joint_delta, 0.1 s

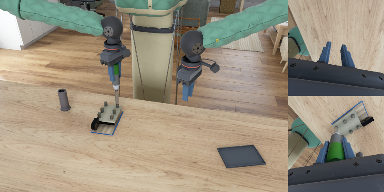R joints 75 33 -104 124 -113 79 24, 530 -14 194, 0 1 -100, 94 -34 0, 31. L joints 75 62 -103 122 69 -72 -45, 589 295 186, 0 0 -100, 94 -34 0, 26. Torso joints 854. Base. Camera 1413 334 721, -81 -21 -55, -24 97 0

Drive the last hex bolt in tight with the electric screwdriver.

R498498498497496501501469 L500500500500500499500500 B500500500
